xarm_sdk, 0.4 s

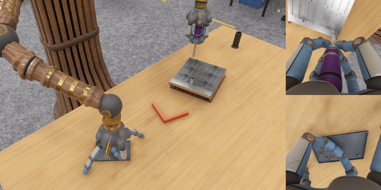R 765 -339 766, -1 0 -100, -100 9 1, 0, tips 0 -8 162, 138 0 164, 0 7 162, -138 0 164. L 601 368 950, 3 -1 -100, -15 -99 0, 19, tips 0 20 177, 22 0 178, 1 -19 177, -17 0 177. Base. Camera 1260 -660 1630, -53 51 -68, 69 72 0
right.set_servo_cartesian([765.2, -338.7, 766.4, 179.7, -0.2, -95.0])
right.set_gripper_position(0)
right.move_thumb(0.0, -7.7, 162.1)
right.move_index(137.7, 0.4, 164.0)
right.move_middle(0.1, 7.5, 162.0)
right.move_ring(-138.0, 0.4, 164.0)
left.set_servo_cartesian([600.7, 367.9, 950.0, 179.7, -2.0, -8.5])
left.set_gripper_position(85)
left.move_thumb(0.0, 20.2, 176.8)
left.move_index(21.9, 0.3, 177.5)
left.move_middle(0.9, -18.8, 176.6)
left.move_ring(-16.8, 0.1, 177.5)
base.move(0.0, 0.0, 0.0)

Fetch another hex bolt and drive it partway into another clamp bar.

right.set_servo_cartesian([766.2, -330.9, 789.6, 179.7, -0.2, -95.0])
right.move_thumb(0.0, -7.1, 161.7)
right.move_index(132.5, 0.4, 168.0)
right.move_middle(0.1, 5.5, 160.8)
right.move_ring(-134.7, 0.4, 166.1)
left.set_servo_cartesian([600.4, 367.9, 951.2, 179.7, -2.1, -8.5])
left.set_gripper_position(20)
left.move_thumb(3.0, 2.2, 165.1)
left.move_index(-10.1, 3.4, 156.5)
left.move_middle(4.6, 4.3, 162.5)
left.move_ring(2.2, -0.9, 166.5)
